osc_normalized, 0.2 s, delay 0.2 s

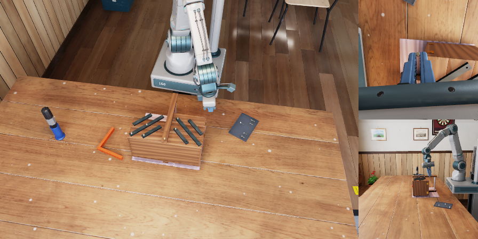R 394 206 997, -15 13 -98, 97 19 -12, 6. Base. Camera 1179 246 1937, -59 -13 -80, -22 98 0

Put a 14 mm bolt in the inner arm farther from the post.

[0.095, -0.182, -0.037, 0.163, -0.045, 0.068, 1.00, 0.000, 0.000, 0.000]
